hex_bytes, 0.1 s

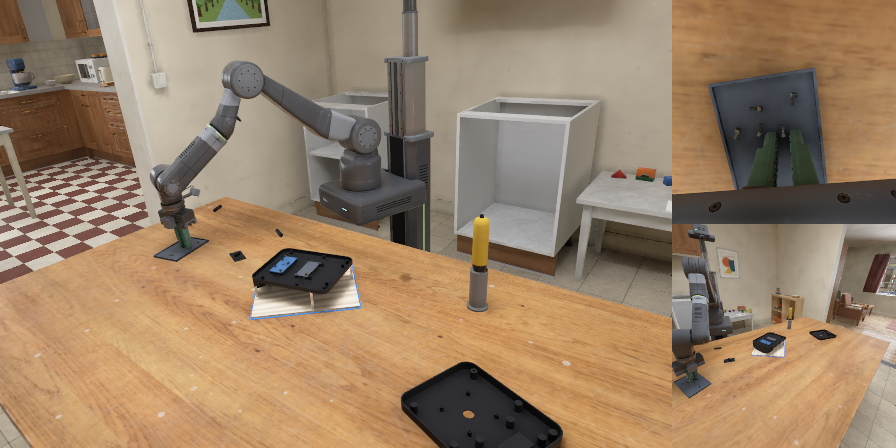R -525 614 1336, 5 100 7, 87 -1 -50, 11. Base. Camera 630, -3 40 92, 100 8 0

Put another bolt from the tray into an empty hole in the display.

7F88007F1800800800E5E800800800
